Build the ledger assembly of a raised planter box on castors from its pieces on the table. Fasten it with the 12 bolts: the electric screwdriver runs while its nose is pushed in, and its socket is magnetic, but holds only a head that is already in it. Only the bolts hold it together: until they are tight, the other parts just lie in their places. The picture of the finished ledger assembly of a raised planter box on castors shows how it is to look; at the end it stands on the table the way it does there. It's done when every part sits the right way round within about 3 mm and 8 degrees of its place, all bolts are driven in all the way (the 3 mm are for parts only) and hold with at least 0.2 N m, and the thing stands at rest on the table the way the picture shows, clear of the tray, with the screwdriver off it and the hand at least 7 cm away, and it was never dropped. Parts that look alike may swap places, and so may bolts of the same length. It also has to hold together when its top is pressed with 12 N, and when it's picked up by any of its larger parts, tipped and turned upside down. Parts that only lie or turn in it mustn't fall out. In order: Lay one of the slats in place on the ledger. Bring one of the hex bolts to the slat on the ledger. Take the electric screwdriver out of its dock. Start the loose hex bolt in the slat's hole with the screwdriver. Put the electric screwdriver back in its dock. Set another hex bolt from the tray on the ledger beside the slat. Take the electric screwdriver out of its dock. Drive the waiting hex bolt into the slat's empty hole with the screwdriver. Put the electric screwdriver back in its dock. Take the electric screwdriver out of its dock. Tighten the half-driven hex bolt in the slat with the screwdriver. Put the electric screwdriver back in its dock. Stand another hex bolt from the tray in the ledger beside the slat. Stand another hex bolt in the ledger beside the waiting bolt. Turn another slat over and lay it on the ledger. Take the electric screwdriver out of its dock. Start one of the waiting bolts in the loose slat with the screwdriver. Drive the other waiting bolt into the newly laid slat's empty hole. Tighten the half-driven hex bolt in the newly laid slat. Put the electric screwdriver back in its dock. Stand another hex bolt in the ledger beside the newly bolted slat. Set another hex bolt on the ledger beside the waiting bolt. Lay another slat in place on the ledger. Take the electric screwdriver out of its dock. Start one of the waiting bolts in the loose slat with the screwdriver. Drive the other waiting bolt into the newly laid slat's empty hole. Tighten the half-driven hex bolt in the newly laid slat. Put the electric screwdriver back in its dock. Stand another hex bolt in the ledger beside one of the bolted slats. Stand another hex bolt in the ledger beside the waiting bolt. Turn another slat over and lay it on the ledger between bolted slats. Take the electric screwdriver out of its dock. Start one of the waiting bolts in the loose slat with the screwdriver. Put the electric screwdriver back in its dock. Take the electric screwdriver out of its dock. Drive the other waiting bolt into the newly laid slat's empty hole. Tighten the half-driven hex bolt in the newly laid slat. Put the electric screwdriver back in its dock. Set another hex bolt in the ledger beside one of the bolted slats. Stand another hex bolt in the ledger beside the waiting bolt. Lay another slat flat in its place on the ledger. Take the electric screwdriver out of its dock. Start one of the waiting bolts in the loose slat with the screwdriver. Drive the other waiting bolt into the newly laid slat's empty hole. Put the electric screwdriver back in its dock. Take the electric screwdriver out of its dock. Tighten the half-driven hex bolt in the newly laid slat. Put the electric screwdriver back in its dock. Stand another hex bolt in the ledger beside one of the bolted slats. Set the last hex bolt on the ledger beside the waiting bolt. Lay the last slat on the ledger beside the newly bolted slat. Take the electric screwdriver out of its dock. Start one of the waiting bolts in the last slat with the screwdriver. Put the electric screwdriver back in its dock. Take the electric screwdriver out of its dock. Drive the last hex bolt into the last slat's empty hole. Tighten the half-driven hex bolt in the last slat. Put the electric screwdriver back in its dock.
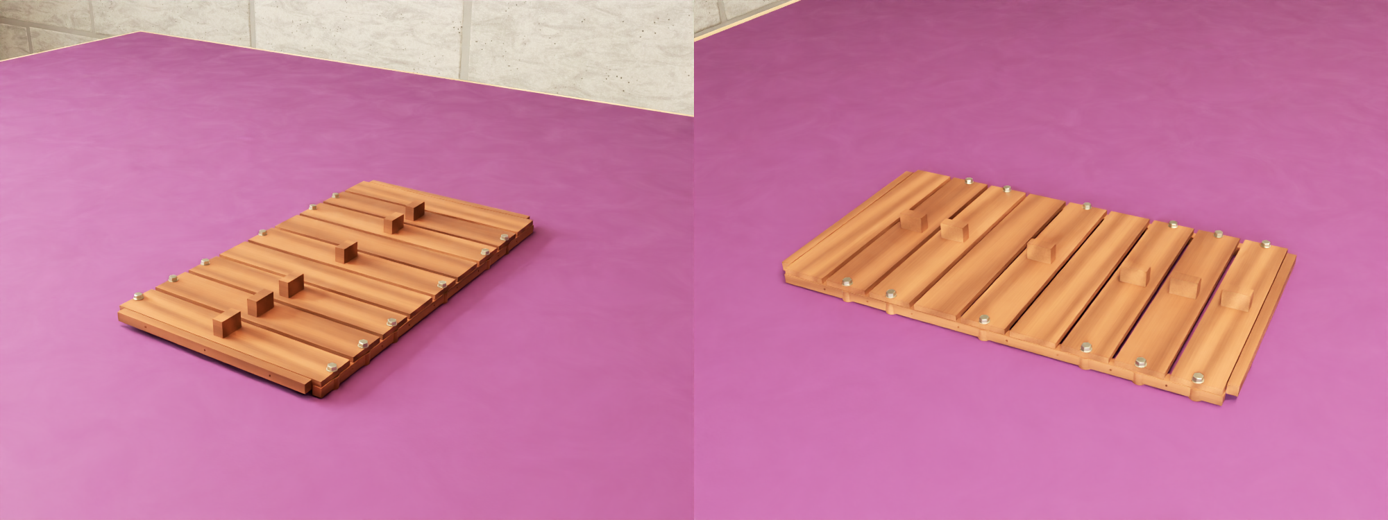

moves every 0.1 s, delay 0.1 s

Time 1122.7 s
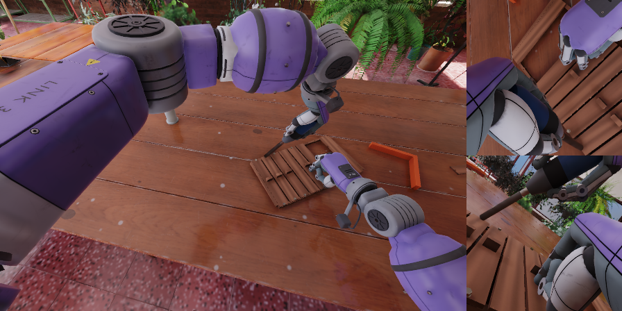C550 R563609336484583553476444580000t521544581i517548625m507544575r490540566e598584220 L544582346452587509416457468027t517473624i521431625m504432624r487435622e476522314 E513550

R500502499i501495498 L489487504498500491500
R500498500i501496498 L484482505496500486500
R500495500 L482479507495500483500
R500494500i500496499 L480481508496500481500
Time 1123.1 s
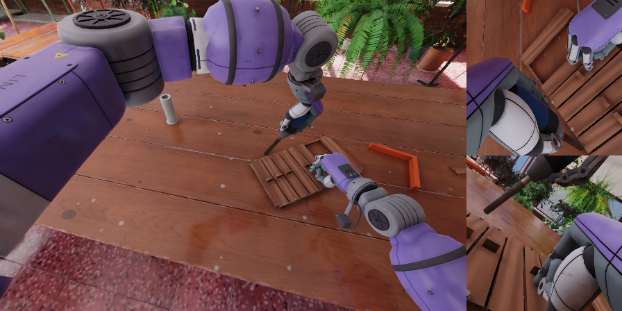C550 R564609335484584552475446580000t521544581i518545623m507544575r490540566e598584220 L540577348465594505410469469027t517473624i521431625m504432624r487435622e466521316 E513550

Ri500500501 L478489506496500481500
Ri500501501 L478495506496500483500
Ri499503501 L481497505496500485500
L487498503497500489500
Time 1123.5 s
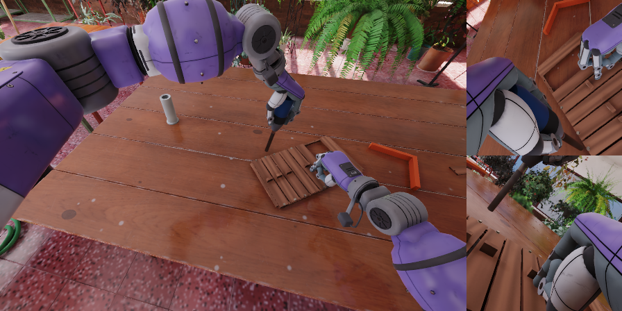C550 R564608335484584552475446580000t521544581i518545624m507544575r490540566e599584220 L532573351491600500405492470027t517473624i521431625m504432624r487435622e446526316 E513550

Ri500502501 L494499501
Le498497500
hold
hold
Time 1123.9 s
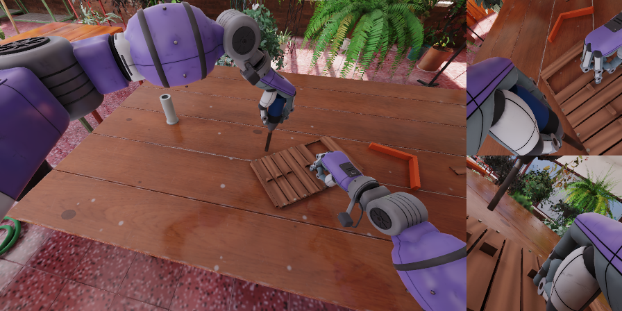C550 R564608335485584552475446580000t521544581i518547624m507544575r490540566e599584220 L529573351498600498404498471027t517473624i521431625m504432624r487435622e440528315 E513550

hold
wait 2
L501499498
L503495494
L506492487
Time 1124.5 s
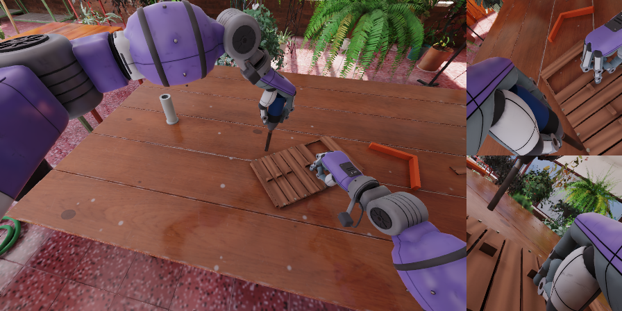C550 R564608335485584552475446580000t521544581i518547624m507544575r490540566e599584220 L529573351498600498405497470027t517473624i521431625m504432624r487435622e440527315 E513550

L511494476
L514498467
L516500462
L517501461e507496502
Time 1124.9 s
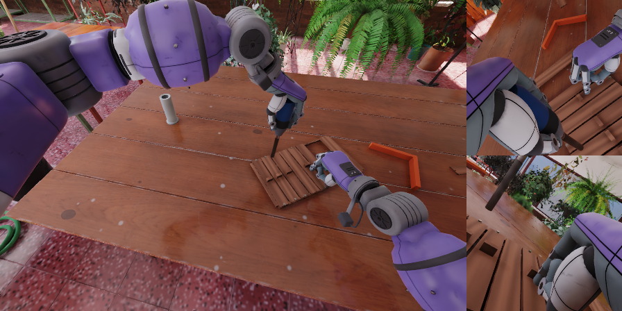C550 R564608335485584552475446580000t521544581i518547624m507544575r490540566e599584220 L534571341498600498405497470027t517473624i521431625m504432624r487435622e440526315 E513550

L518502460
L518502460
L519499462
L516500467
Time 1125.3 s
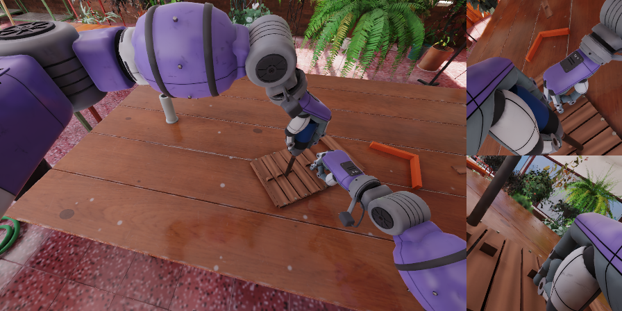C550 R564606335485584552475446580000t521544581i518548624m507544575r490540566e599584220 L541571324498600498405497470027t517473624i521431625m504432624r487435622e444524316 E513550

L512500474
L506500483m500508497e507497500
L502500491
hold
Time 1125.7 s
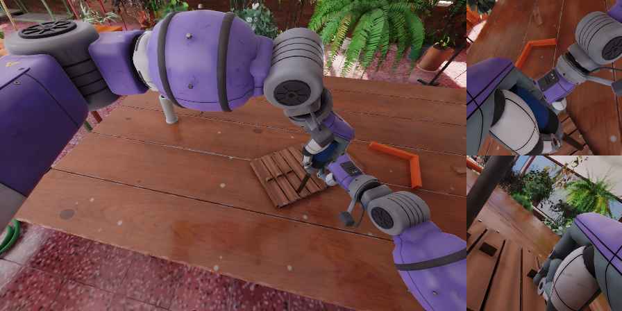C550 R564607335485584552475446580000t521544581i518548624m507544575r490540566e599584220 L546572313498600498405497470027t517473624i521431625m504432624r487435622e450524317 E513550

hold
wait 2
R500500500
R500502500 L498503499
R500505500 L497507498
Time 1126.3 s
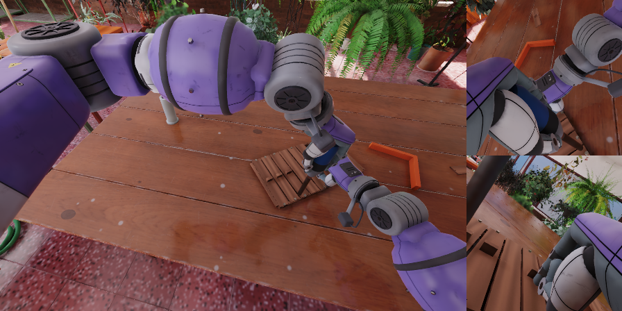C550 R564608335485584552475446580000t521544581i518548624m507544575r490540566e599584220 L547572312498600498404497471027t517473624i521431625m503432624r487435622e450524317 E513550

R500508500 L497509498
R500510500 L498508498
R500508500 L499505499
Ri499500500
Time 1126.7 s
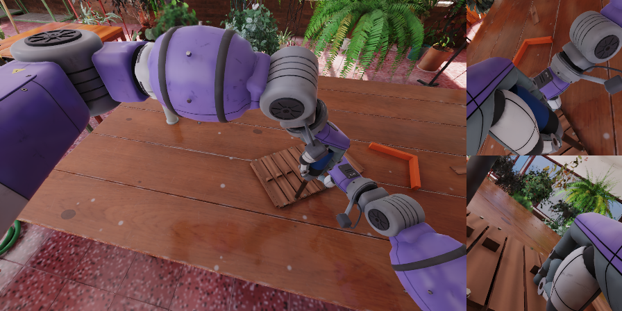C550 R564609336484583553476445580000t521544581i518548624m507544575r490540566e598584220 L546576312498600498405497470027t517473624i521431625m503432624r487435622e449527317 E513550

hold
L500499501
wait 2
L500502501
L500505502
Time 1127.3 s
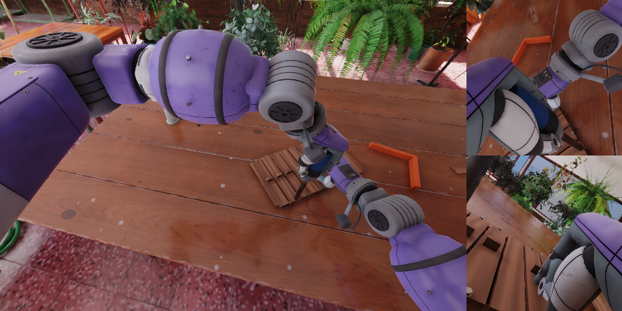C550 R564610336484583553476445580000t521544581i517548625m507544575r490540566e598584220 L545576312498600498404497470027t517473624i521431625m503432624r487435622e449527317 E513550

L500506502
L500506501
L500507500
L500508500
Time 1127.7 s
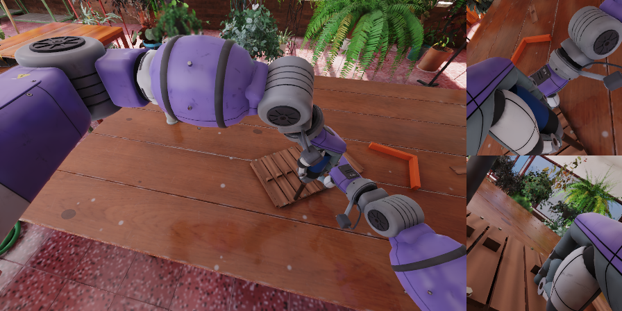C550 R564610336484583553476445580000t521544581i517548625m507544575r490540566e598584220 L546578312498600498404498471027t517473624i521431625m503432624r487435622e449528317 E513550

L500508501
L499507501
L499507501
L499508501m501508498
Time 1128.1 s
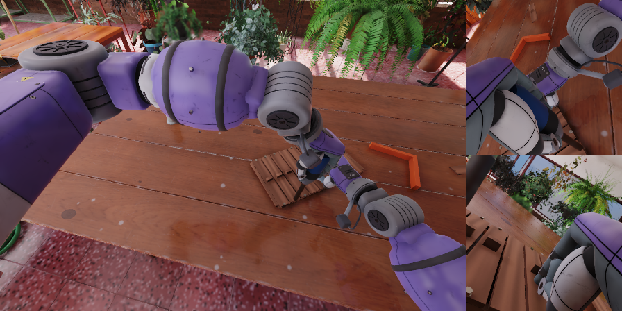C550 R564610336484583553476445580000t521544581i517548625m507544575r490540566e599584220 L546580312498600498404498471027t517473624i521432625m503432624r487435622e449529317 E513550

L500508501
L499509500
L499509500
Ri500498499 L499510501
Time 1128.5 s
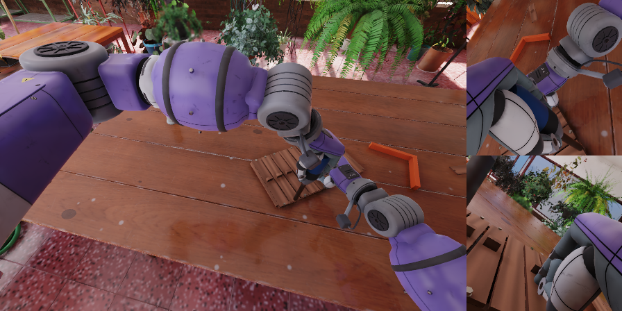C550 R564610336484583553476445580000t521544581i517548625m507544575r490540566e599584220 L546580312498600498404498471026t517474624i521432625m504432624r487435622e449530317 E513550

hold
hold
Ri500499500
Ri499500500
